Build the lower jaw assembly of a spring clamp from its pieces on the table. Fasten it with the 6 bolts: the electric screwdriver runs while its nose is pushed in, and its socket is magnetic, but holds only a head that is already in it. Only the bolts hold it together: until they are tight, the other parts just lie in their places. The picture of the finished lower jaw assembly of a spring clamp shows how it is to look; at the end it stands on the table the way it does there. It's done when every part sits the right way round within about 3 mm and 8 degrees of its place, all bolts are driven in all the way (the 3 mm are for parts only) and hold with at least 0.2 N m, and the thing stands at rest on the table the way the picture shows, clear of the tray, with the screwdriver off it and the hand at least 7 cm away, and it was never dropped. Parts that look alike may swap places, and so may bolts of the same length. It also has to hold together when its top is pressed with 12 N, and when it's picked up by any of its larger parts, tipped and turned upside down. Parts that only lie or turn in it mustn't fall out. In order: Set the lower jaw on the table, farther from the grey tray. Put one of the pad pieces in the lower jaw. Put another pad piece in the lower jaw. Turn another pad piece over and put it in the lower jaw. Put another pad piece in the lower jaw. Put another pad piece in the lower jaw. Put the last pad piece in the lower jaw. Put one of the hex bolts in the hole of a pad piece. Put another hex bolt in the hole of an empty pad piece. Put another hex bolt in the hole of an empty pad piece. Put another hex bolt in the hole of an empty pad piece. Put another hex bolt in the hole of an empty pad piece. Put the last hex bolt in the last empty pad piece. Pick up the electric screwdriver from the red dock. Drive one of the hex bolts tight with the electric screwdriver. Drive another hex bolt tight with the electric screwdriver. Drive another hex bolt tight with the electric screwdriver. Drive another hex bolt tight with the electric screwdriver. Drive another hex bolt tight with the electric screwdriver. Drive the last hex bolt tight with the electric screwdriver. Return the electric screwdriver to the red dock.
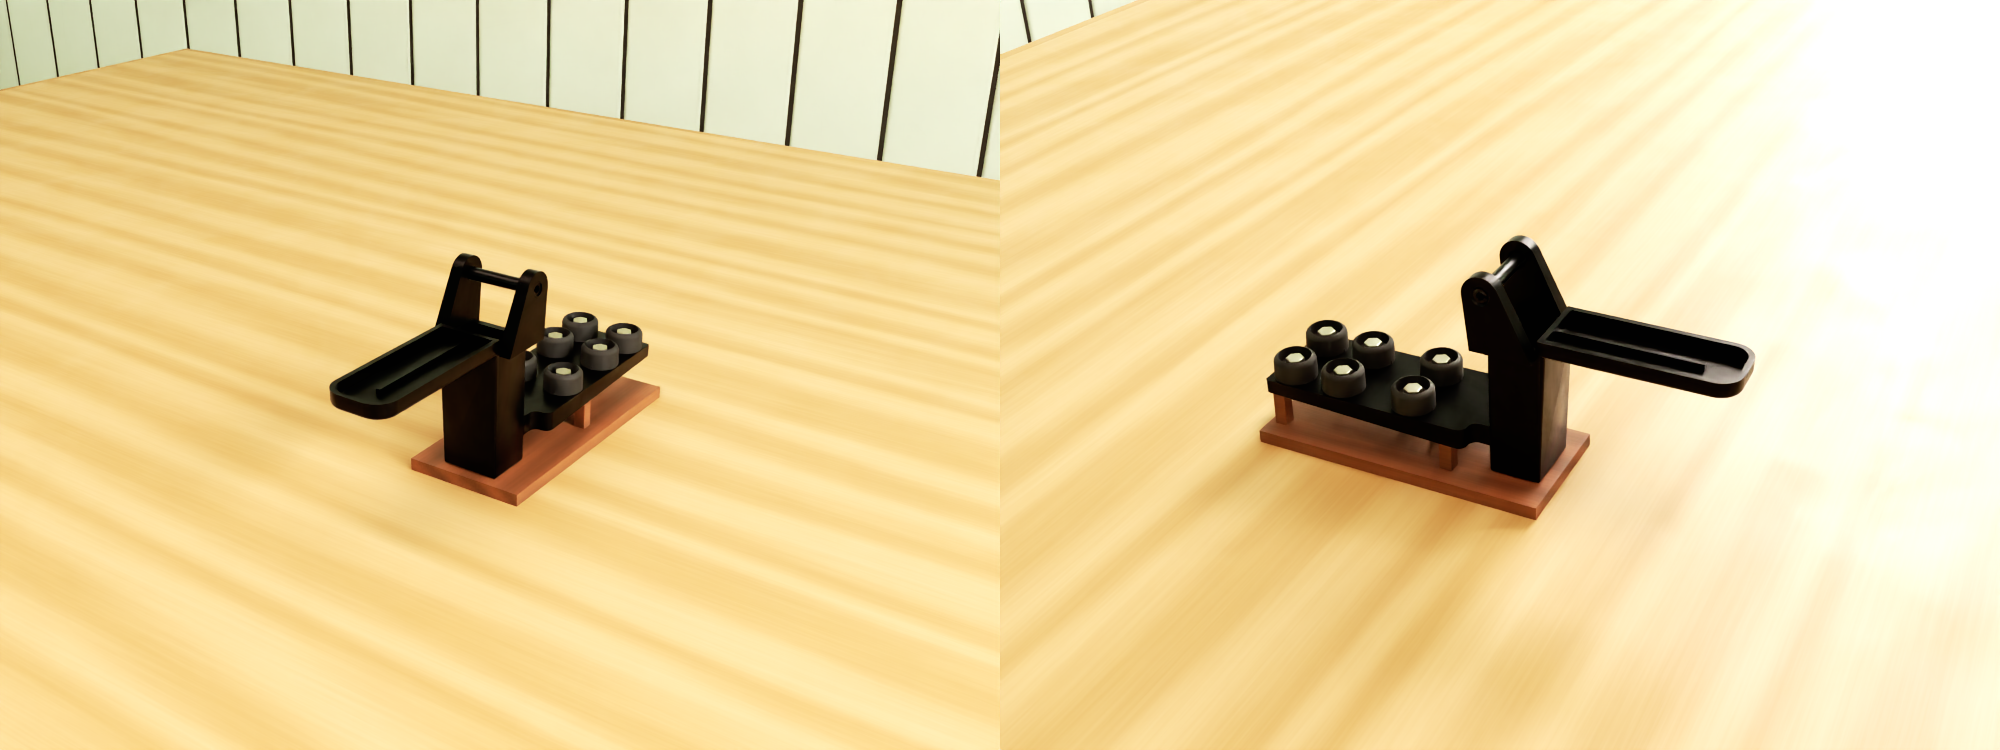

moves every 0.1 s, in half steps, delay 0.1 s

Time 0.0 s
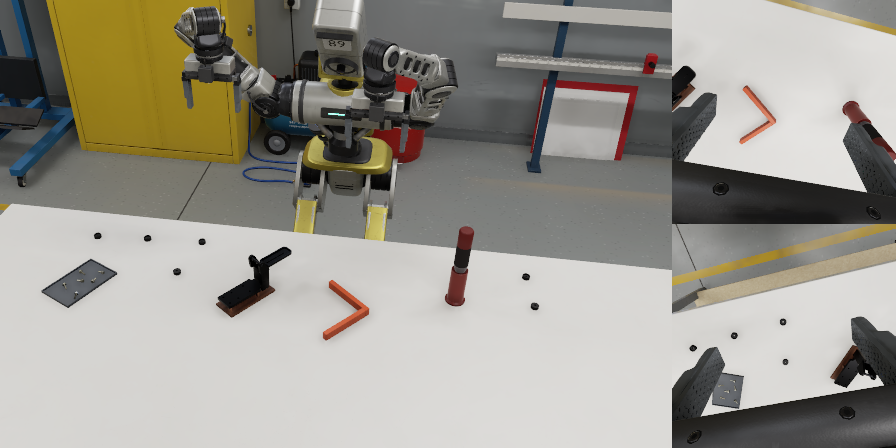C536 R426681618500600500599500486110e405653681 L523681573500600500599500486110e563660623

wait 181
R500498500 L500498500
R500490500 L500490500e500490500
R500476500e500476500 L500476500e500476500
R500462500e500460500 L500462500e503460500
R500452500e499450501 L500452500e503448500
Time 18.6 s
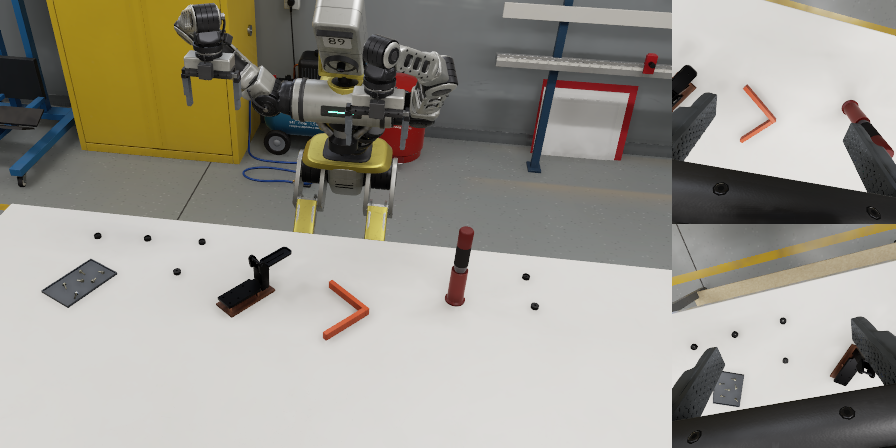C536 R426678618500600500599500486110e405651681 L523679573500600500599500486110e563657623

R500444500e497442500 L500444500e501440499
R500440500e496436502 L500440500e503436497
R500440500e493434502 L499440499e508434494
R500448500e489436500 L499446499e511436491
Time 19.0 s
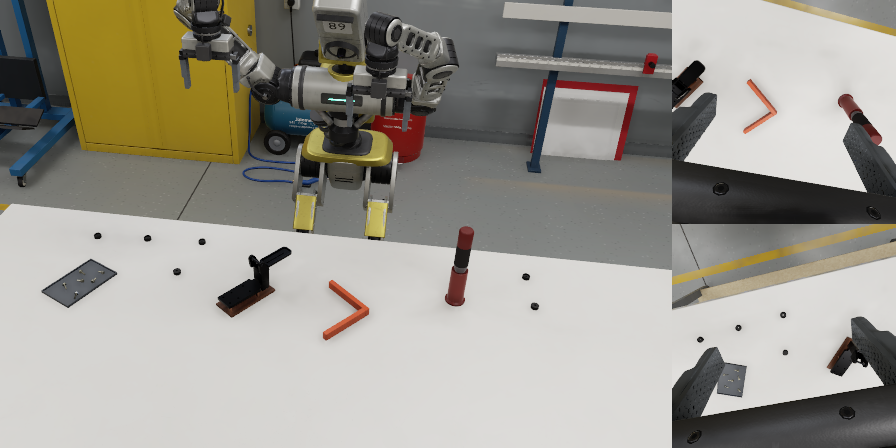C536 R426666618500600500599500486110e406640681 L523667573500600499599500486110e562646624

R500458500e486442500 L499456499e515442490
R500472500e483454501 L497470497e517454488
R500486500e484472499 L498486496e515472490
hold
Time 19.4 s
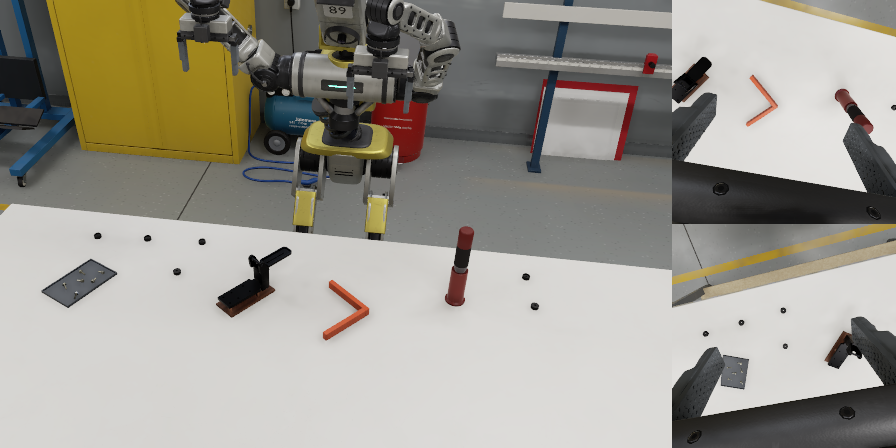C536 R426656618500600500599500486110e406630681 L523657573500600499599500486110e562636624

L500502500
hold
hold
hold
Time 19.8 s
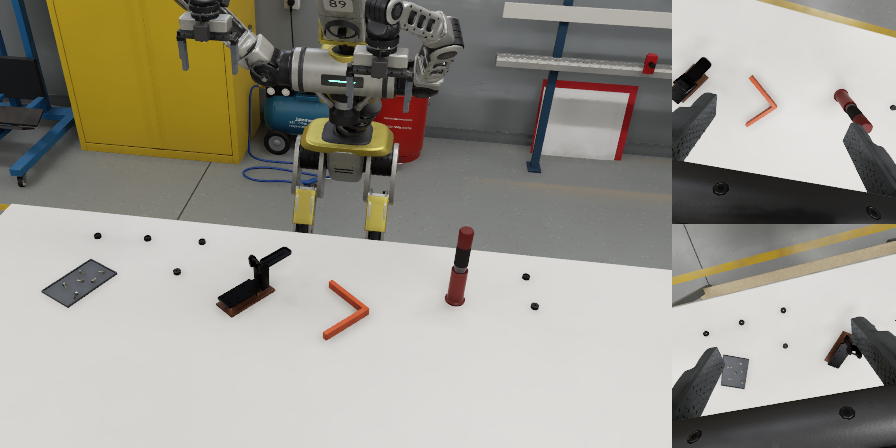C536 R426656618500600500599500486110e405628681 L523657573500600500599500486110e563635623

hold
R499500501 L497498500 B500500495
R493500507500502500500 L487498499500502500500 B500500485
R482500516500506500500 L473500499500506500500 B500500474
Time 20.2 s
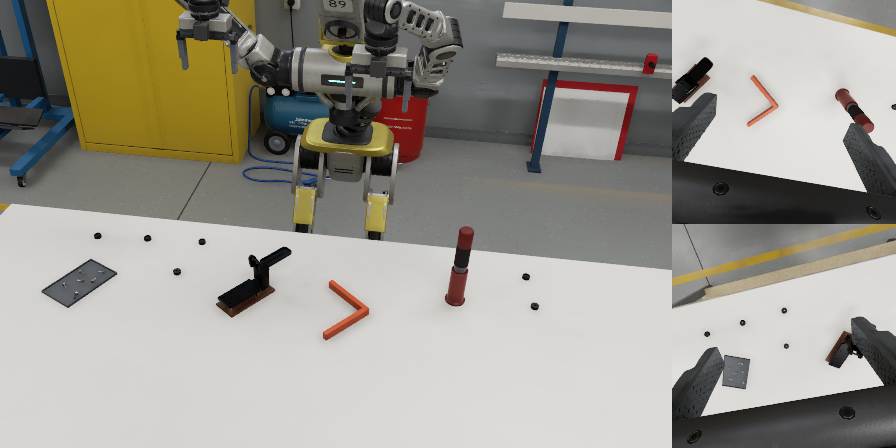C536 R425656619500600500599500485110e405628682 L521656573500600500599500485110e562635623

R474500525500508500500 L463500498500508500500e458500504 B500500463
R475500529500510500500 L460500498500510500500 B500500454
R480500528500510500500 L460500501499510499500e449502510 B500500446
R484500526500508500500 L465500503500508500500 B500500439
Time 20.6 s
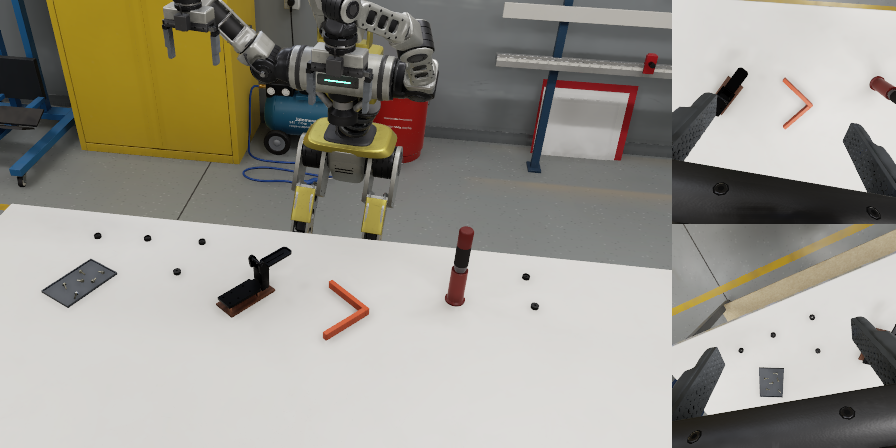C536 R411656636500600500594500467110e401630698 L498656573500600500594500467110e545635619

R487500526500506500500 L469498504500506500500e457500517 B500500433
R488498522500506500500 L473500505500506500500e460498523 B500500428
R491498519 L479498505e461502524 B500500425
R496500516500504500500 L461490530502516507500 B500500423
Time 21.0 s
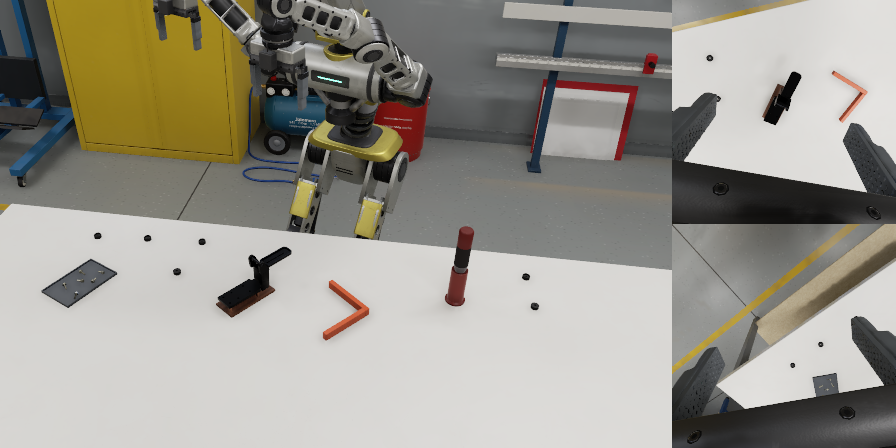C536 R398656664500600500582500443110e402632725 L465656580500600500582500443110e519636618

R499500510 L462488538499520507500e477502525 B500500423
R499500507 B500500424
R500498500 L500498500 B500500426
R501498493 L512504484504492498500 B500500431
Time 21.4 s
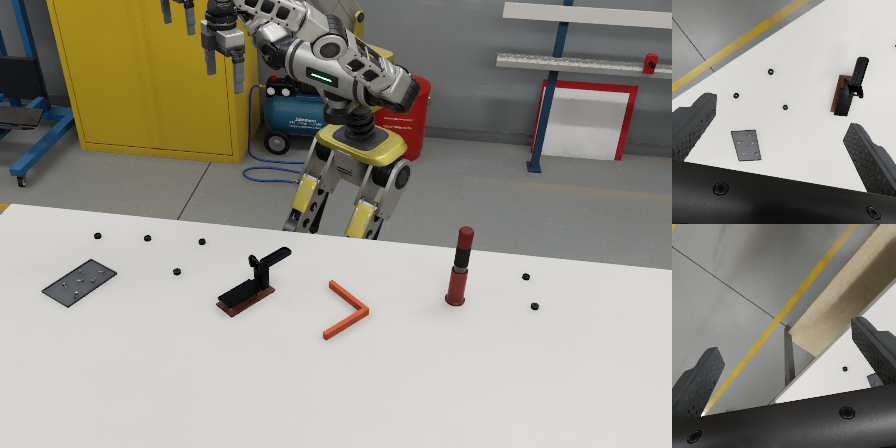C536 R393656693500600500565500424110e411634752 L434655600497600500560502420110e495636624

R501500487500498500500 L530514454498480493500 B500500436
R501500482500496500500 L530510454496484496500e533490459 B500500443
R501500479503494500500 L522502474499492499500e530494457 B500500451
R499500475501494501500 L519498482500494500500 B500500460
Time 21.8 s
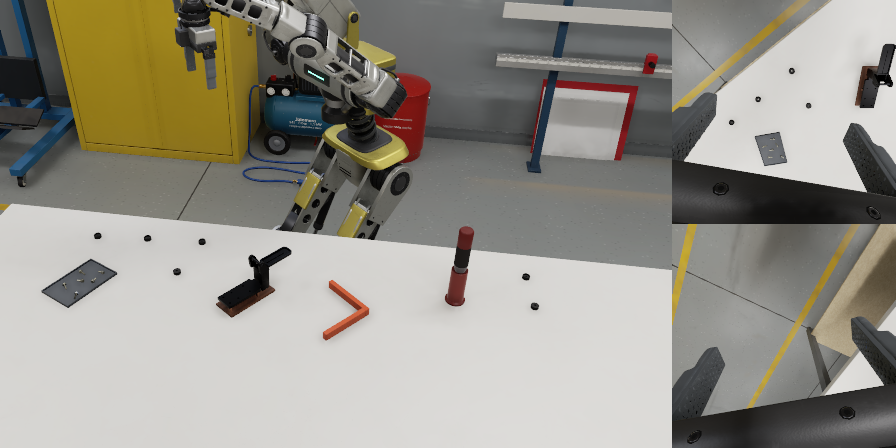C536 R394656712500600500552500414110e423633769 L421657609500600500552500414110e483636623

R495500470500492500500 L522500479500492500500e528494458 B500500469
R496500466500492500500 L526500475500492500500 B500500480
R496500463500492500500 L529500469501492501500e531498458 B500500491
R496500463500490500500 L527500471501492501500 B505500498
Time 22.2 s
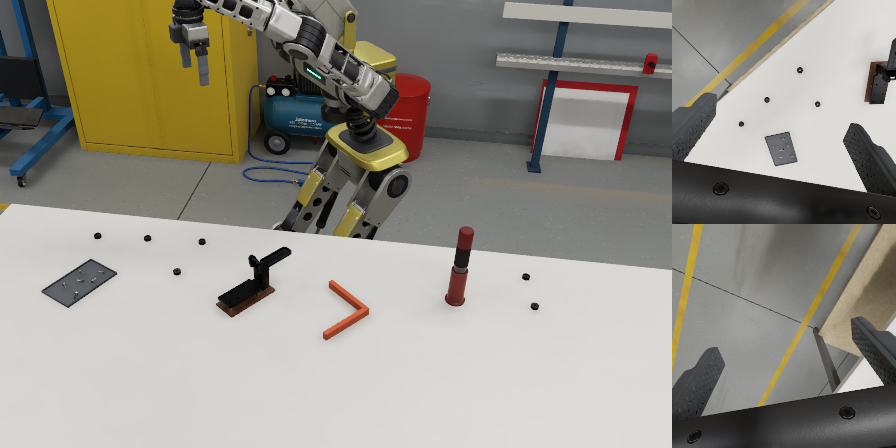C536 R394656715500600500549500413110e429630772 L418657611500600499550499413110e482634616

R496500469500492500500 L523500478500492500500 B517500500
R495500479500496500500 L512502484e513502480 B531500500
R494502489 L501504490501498499500 B544500500
R497502494 L500502494 B552500500
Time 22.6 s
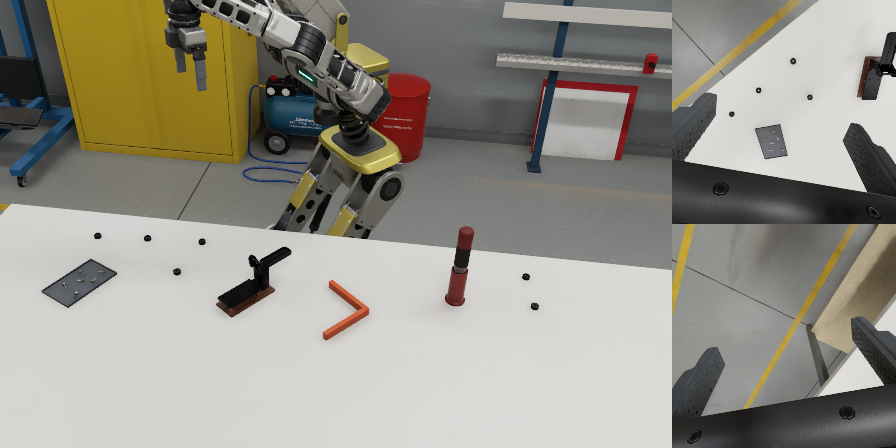C536 R386656705500600500554500416110e422628763 L415656602500600500554500416110e481634606

B557500500
L500500500 B557500500
B552500500
B544500500
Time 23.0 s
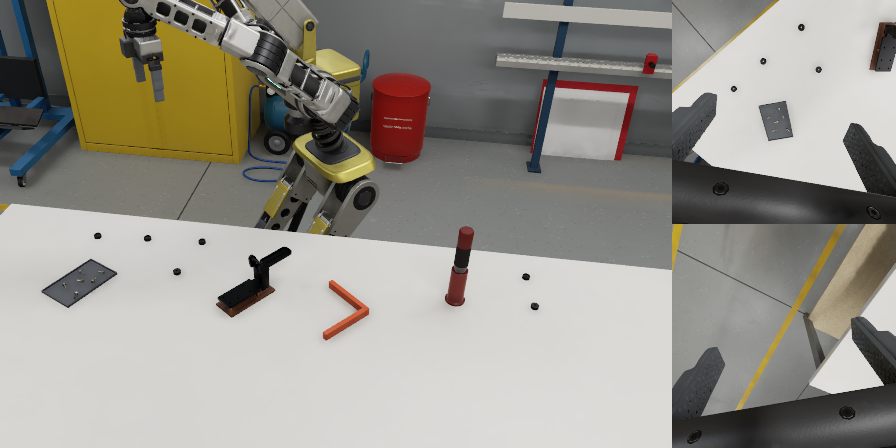C536 R364656691500600500554500416110e402628750 L394656588500600500554500416110e460634592

B533500499
B519500499
B505500502
R504498498500498500500 L508498500499498501500 B499500508
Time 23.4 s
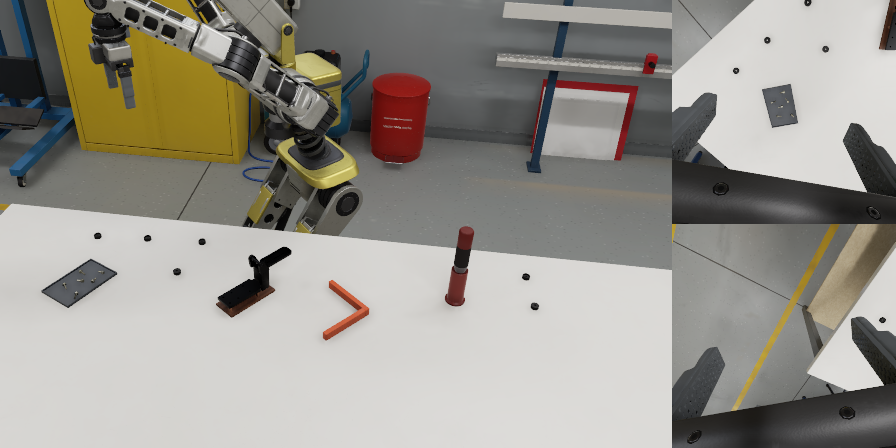C536 R353656684500600500553500415110e389628741 L383657581500600500554500416110e447635584

R502498489500496500500 L515498492499496501500 B498500516
R496500475500494500500 L518500481500494500500 B500500526
R498502468500492500500 L523502475500492500500 B500500536
R502500466500492500500 L528500476500492500500 B501500544
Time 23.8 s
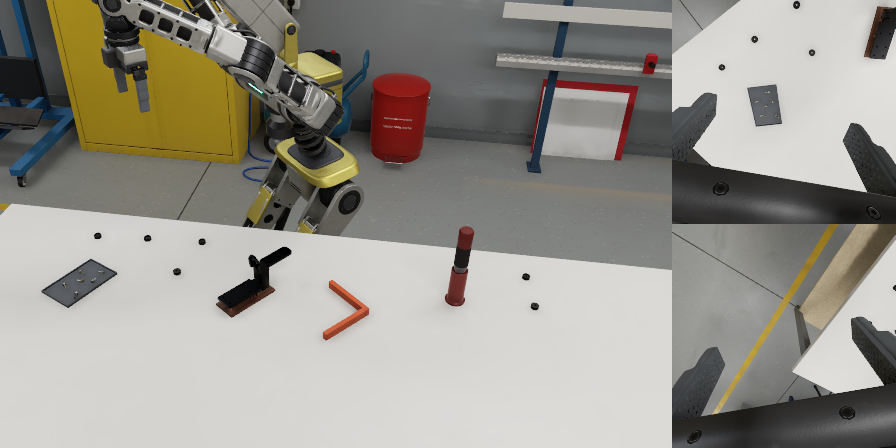C536 R354656674500600500561500421110e385628735 L393656574500600500562500421110e455634581

R503498467500492500500 L530498479500492500500 B501500552
R502500469500492500500 L528500482500492500500 B500500559
R505502472500494500500 L526500486500494500500 B500500565
R508498477499494501500 L525498491500494500500 B500500570
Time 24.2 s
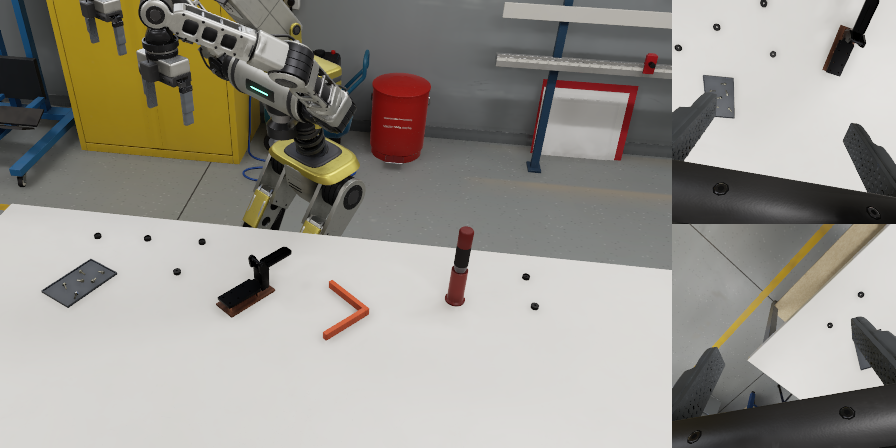C536 R357656647500600501578500437110e377626715 L417657559500600499578500437110e476634576

R506498481499494501500e494502486 L521500492 B500500574
R505502486500496500500 L517500494501496499500 B500500577
R505502489500498500500e491508489 L514500497 B500500578
R504500493 L508500500500498500500 B500500578
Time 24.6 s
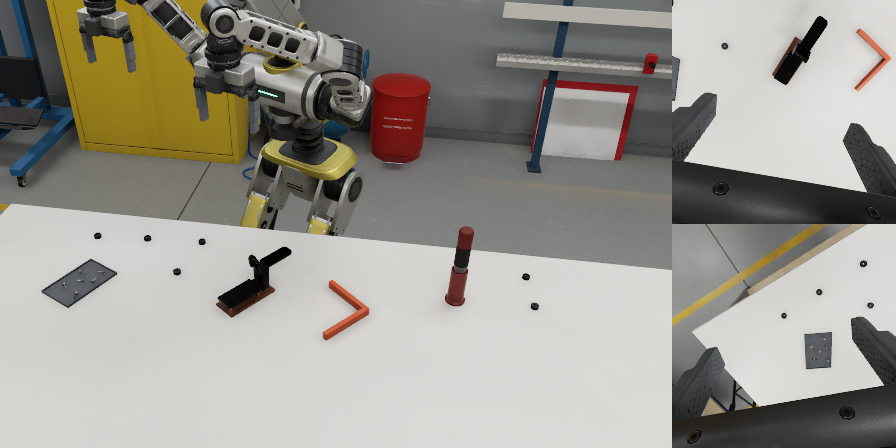C536 R368656618500600500592500460110e370626689 L450656549501600500592499460110e503634579

B500500577
B500500575
R497500503 L497500500 B500500572
R495500506 L490500499500502500500 B500500568
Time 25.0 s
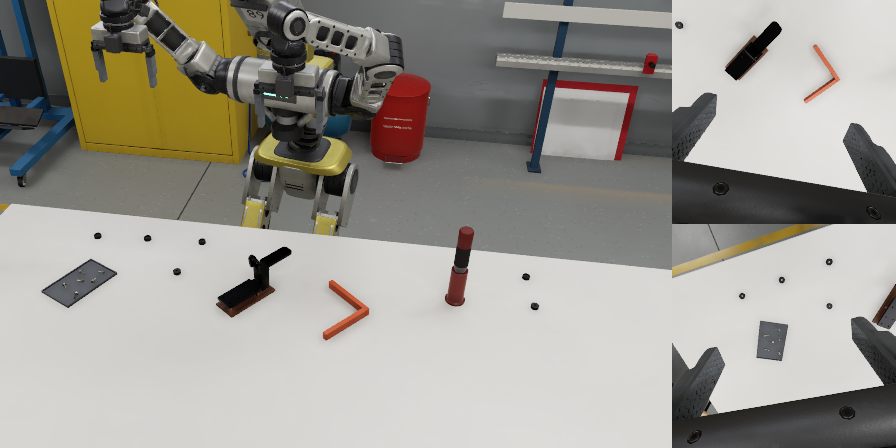C536 R384656595500600500599500483110e369627663 L481656548500600500599500484110e526634590

R490500510500504500500e499496516 L484500499500504500500 B500500562
R486500512 L480500498500504500500 B500500555
R484500515499506499500 L476500497500506500500 B500500547
R479502516500506500500e489500523 L473500494500506500500 B500500539
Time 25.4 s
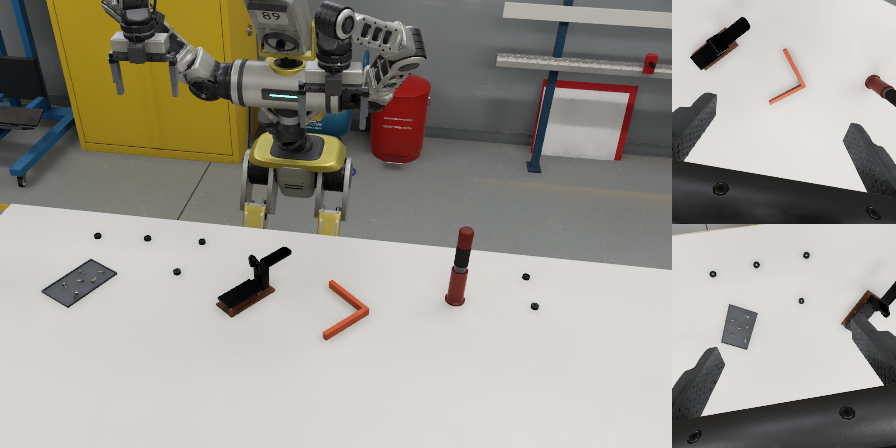C536 R398656582500600500600500499110e372627646 L500657551500600500600500499110e538634601

R475500518500506500500 L469498493500506500500 B500500531
R477498519500508500500 L469500493500508500500 B500500521
R474500519500508500500 L467502491500508500500 B500500511
R472500521500508500500 L463500490500508500500
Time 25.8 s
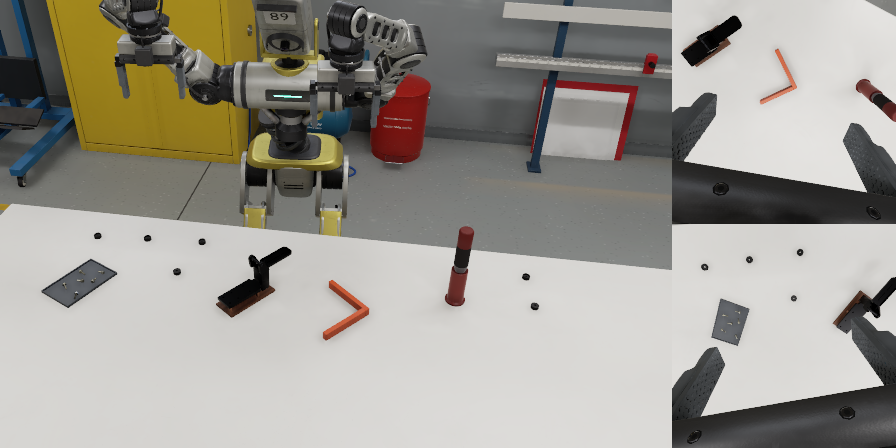C536 R401656580500600500600500502110e372627641 L504657552500600500600500502110e539634606

R475500518500508500500 L467498491500508500500
R483500512500506500500 L477500495
R493500507 L491500497500502500500
L499500499
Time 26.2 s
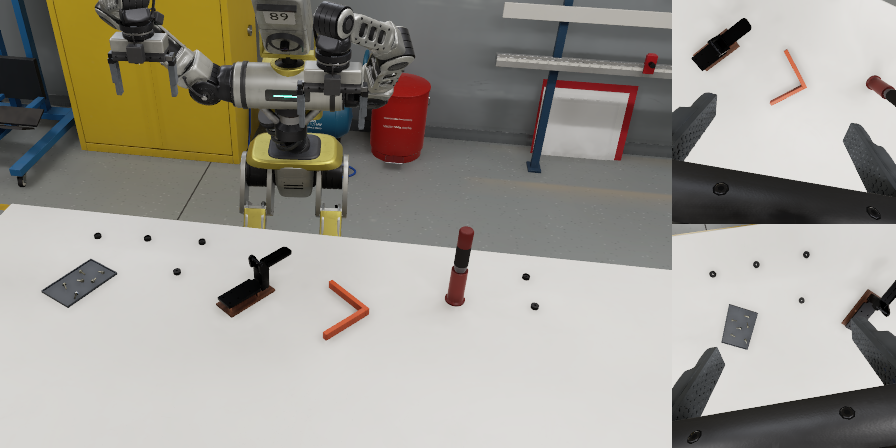C536 R396656584500600500600500497110e368628644 L498656550500600500600500498110e532635604

hold
hold
L500500500
hold
hold
L500500500
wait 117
L499504499500498500460
L493514499500490500460
